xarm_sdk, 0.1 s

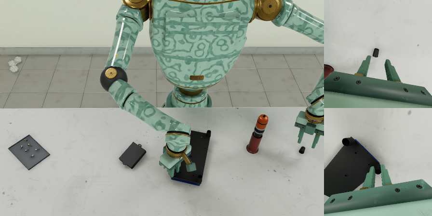R 540 -109 813, 1 -3 -100, 70 -71 3, 17. L 421 411 822, 15 7 -99, 58 80 15, 41. Base. Camera 1143 -168 1772, -69 2 -72, 1 100 1
right.set_servo_cartesian([540.2, -109.0, 812.7, 178.3, 0.6, 44.7])
right.set_gripper_position(131)
left.set_servo_cartesian([421.1, 411.4, 822.2, 171.5, 4.7, 143.7])
left.set_gripper_position(314)
base.move(0.0, 0.0, 0.0)

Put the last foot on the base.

right.set_servo_cartesian([539.6, -109.9, 810.0, 178.3, 0.6, 44.7])
right.set_gripper_position(0)
base.move(-0.1, -0.1, 0.0)
